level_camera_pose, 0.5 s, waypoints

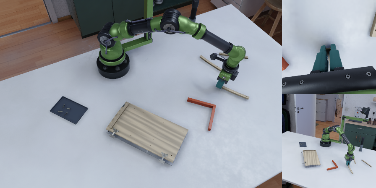R 381 945 744, -7 100 5, 53 0 85, 11. Camera 967, 0 81 59, 100 0 0
R595736436493600505553500585011

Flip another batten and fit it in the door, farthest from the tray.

R583726427509599515575484564000
